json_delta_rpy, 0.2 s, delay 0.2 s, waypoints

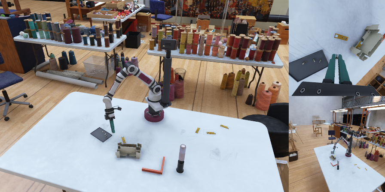R 407 88 77, 6 40 -91, -3 92 40, 8. Camera 774 1251 1174, -40 -73 -55, -88 48 0

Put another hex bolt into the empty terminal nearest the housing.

{"arm": {"position": {"x": -32.5, "y": 42.0, "z": -5.1}, "rotation": {"roll": -13.4, "pitch": -9.9, "yaw": 48.0}, "grip": 0.00}}
